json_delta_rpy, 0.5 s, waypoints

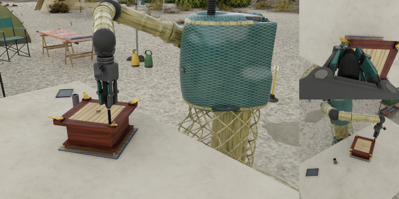R 651 315 261, 0 0 -100, 68 -73 0, 29. Base. Camera 788 1321 661, -27 -89 -37, -96 30 -1

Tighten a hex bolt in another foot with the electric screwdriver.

{"arm": {"position": {"x": 0.0, "y": -0.4, "z": -5.4}, "rotation": {"roll": 0.2, "pitch": 0.1, "yaw": 0.0}, "grip": 0.00}}
